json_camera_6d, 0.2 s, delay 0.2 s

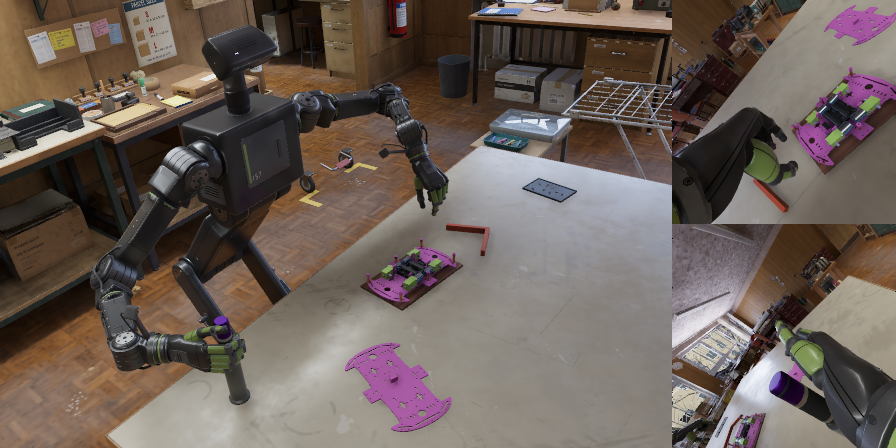R -209 215 1209, 81 -37 46, 58 37 -72, 0, tips 65 95 80, 23 80 104, 5 84 111, -13 78 106, -32 69 91. L 264 -46 1668, 9 85 51, -51 -41 76, 21, tips 15 -22 124, 15 -72 125, 6 -43 74, -10 -40 66, -21 -39 59. Base. Camera 1759, -9 -85 -52
{"right": {"position": [-0.209, 0.215, 1.209], "rotation": [-0.096, -0.849, -0.519, 0.584, 0.374, -0.720], "gripper": 0.000, "thumb": [0.065, 0.095, 0.080], "index": [0.023, 0.080, 0.104], "middle": [0.005, 0.084, 0.111], "ring": [-0.013, 0.078, 0.106], "little": [-0.032, 0.069, 0.091]}, "left": {"position": [0.264, -0.046, 1.668], "rotation": [-0.858, 0.326, -0.396, -0.506, -0.407, 0.761], "gripper": 0.021, "thumb": [0.015, -0.022, 0.124], "index": [0.015, -0.072, 0.125], "middle": [0.006, -0.043, 0.074], "ring": [-0.010, -0.040, 0.066], "little": [-0.021, -0.039, 0.059]}, "base": [0.000, 0.000, 0.000]}

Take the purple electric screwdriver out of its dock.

{"right": {"position": [-0.200, 0.198, 1.235], "rotation": [-0.099, -0.848, -0.520, 0.584, 0.374, -0.720], "gripper": 0.000, "thumb": [0.064, 0.095, 0.080], "index": [0.023, 0.080, 0.104], "middle": [0.005, 0.084, 0.111], "ring": [-0.013, 0.078, 0.106], "little": [-0.032, 0.069, 0.091]}, "left": {"position": [0.263, -0.046, 1.668], "rotation": [-0.858, 0.326, -0.396, -0.506, -0.407, 0.761], "gripper": 0.021, "thumb": [0.015, -0.022, 0.124], "index": [0.015, -0.071, 0.125], "middle": [0.006, -0.043, 0.074], "ring": [-0.010, -0.041, 0.066], "little": [-0.021, -0.039, 0.059]}, "base": [0.000, 0.000, 0.000]}
